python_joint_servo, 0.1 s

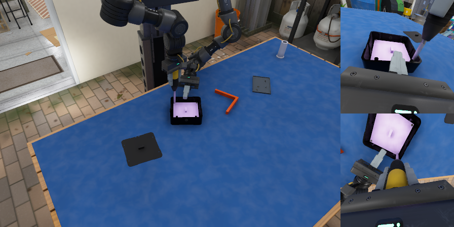R joints 87 8 -114 104 -68 -9 -15, 433 -75 163, 0 -1 -100, 34 -94 1, 36. L joints 27 14 -111 81 62 -21 -141, 441 -21 59, 83 -52 -21, -53 -85 0, 0. Torso joints 850. Base. Camera 1324 -397 873, -68 23 -70, 33 94 -2
right.servo_j([1.511, 0.146, -1.983, 1.818, -1.179, -0.159, -0.264])
right.gripper.move(0.036)
left.servo_j([0.475, 0.253, -1.933, 1.405, 1.085, -0.358, -2.462])
left.gripper.move(0.000)
torso.move(0.850)
base.move(0.000, 0.000, 0.000)

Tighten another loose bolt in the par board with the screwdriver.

right.servo_j([1.506, 0.148, -1.986, 1.810, -1.173, -0.161, -0.273])
right.gripper.move(0.000)
left.servo_j([0.474, 0.255, -1.934, 1.398, 1.067, -0.370, -2.453])
torso.move(0.849)
